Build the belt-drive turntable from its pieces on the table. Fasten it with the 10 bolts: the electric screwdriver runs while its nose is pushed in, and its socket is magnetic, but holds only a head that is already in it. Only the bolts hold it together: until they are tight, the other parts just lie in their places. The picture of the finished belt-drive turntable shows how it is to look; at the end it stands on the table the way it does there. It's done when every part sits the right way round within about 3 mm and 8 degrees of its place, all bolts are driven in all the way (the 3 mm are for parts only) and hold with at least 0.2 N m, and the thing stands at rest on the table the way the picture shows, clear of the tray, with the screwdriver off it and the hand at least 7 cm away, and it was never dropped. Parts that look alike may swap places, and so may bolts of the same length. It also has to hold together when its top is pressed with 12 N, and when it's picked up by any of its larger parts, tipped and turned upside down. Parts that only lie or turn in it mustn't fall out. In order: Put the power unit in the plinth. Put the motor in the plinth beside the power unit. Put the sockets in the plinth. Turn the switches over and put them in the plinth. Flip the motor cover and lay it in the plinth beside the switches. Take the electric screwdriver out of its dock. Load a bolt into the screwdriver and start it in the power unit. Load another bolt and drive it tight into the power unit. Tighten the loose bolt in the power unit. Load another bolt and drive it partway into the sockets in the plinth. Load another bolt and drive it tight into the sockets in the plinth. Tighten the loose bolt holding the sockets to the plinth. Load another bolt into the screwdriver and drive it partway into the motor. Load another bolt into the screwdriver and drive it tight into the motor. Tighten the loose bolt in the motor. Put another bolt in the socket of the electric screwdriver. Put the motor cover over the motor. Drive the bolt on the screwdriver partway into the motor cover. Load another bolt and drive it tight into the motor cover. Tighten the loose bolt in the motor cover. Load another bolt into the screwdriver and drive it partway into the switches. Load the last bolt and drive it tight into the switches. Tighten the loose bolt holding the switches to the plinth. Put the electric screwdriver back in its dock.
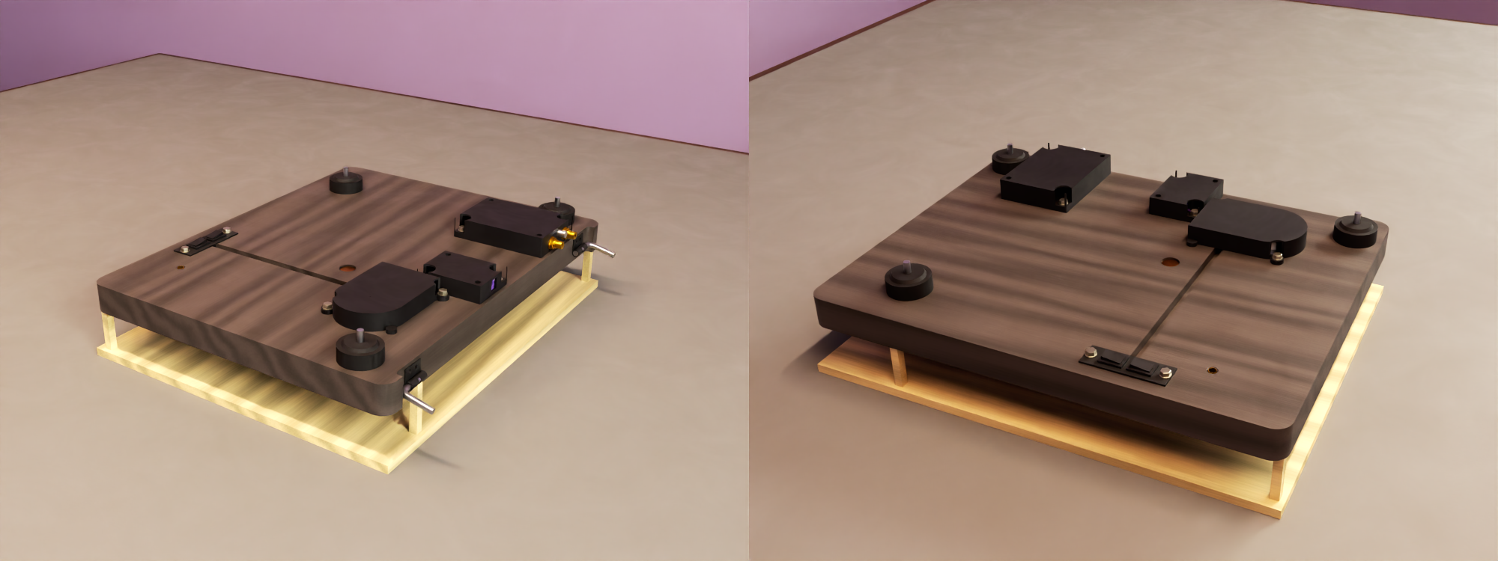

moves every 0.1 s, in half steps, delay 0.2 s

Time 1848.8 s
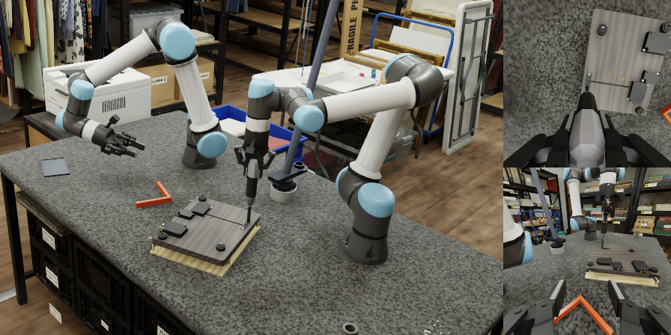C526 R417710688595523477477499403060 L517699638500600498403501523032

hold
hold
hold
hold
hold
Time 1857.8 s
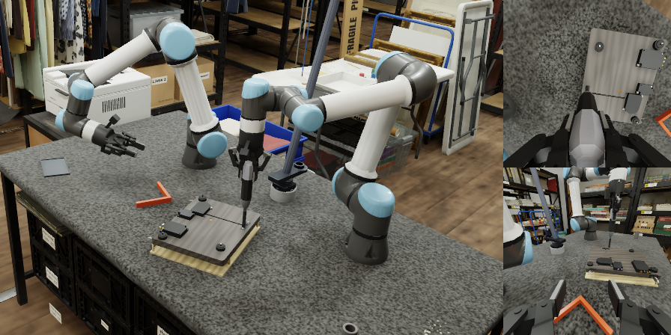C526 R417710688595523477477499403060 L512696627501600498403501523032

hold
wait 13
L500500500
L500506500
L498512499
L498516499
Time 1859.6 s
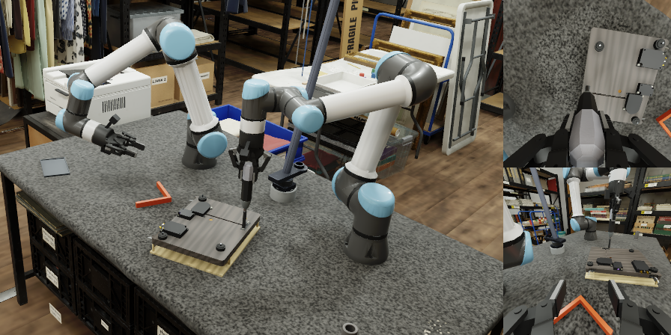C526 R417710688595523477477499403060 L513696628501600498403501523032

hold
L503506500
hold
L502506501
L502508501
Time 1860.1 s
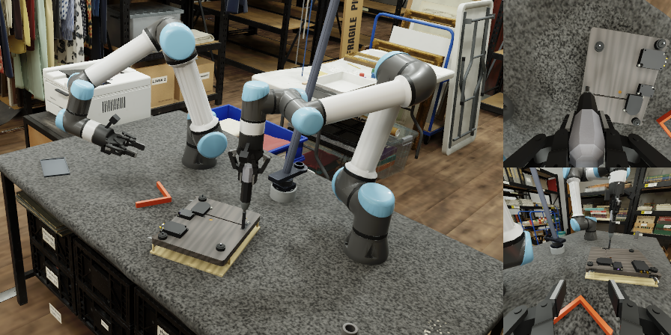C526 R417710688595523477477499403060 L512697627500600498403501523032

hold
L502506501
hold
hold
L500506500
